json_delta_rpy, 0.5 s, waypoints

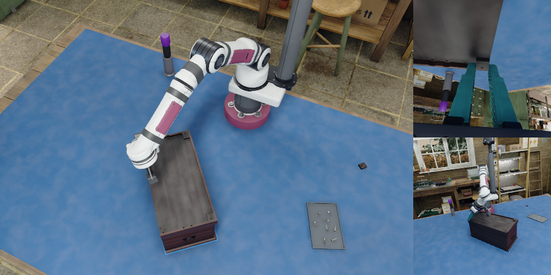R 371 -203 163, -50 -40 -77, 64 -77 -1, 18. Camera 835 221 1068, -51 -24 -82, -42 91 0

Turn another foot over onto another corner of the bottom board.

{"arm": {"position": {"x": -0.3, "y": 0.3, "z": -1.2}, "rotation": {"roll": 0.5, "pitch": 0.0, "yaw": 0.0}, "grip": 0.41}}
